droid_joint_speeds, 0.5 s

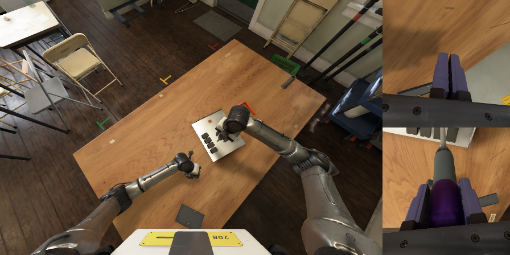R joints 40 38 -56 119 61 -102 106, 406 -154 286, -6 9 -99, -65 -76 -3, 36. L joints 11 17 -62 94 52 -72 43, 230 -35 59, -35 -46 -82, -7 -85 52, 2. Torso joints 520. Base. Head 0 69. Camera 216 0 883, 36 0 -93, 0 -100 0

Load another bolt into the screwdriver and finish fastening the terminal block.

[-0.16, -0.01, 0.01, 0.34, 0.00, 0.03, 1.12, 1.00, 0.23, -0.30, 0.52, -0.76, 0.57, -0.25, 0.74, 1.00, 0.002, 0.000, 0.000, 0.000, 0.00, 0.00]
